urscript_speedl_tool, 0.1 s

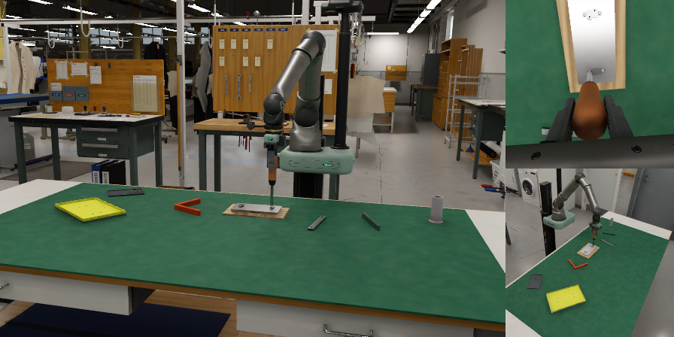R 77 347 1794, 0 100 0, 24 0 97, 34. Base. Camera 532, 0 20 98, 100 -1 0

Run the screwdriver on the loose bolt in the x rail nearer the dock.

speedl(in_tool([0.005, -0.001, 0.009, 0.00, 0.00, 0.00]), a=5)
rq_move(254)
set_base([0.000, 0.000, 0.00])
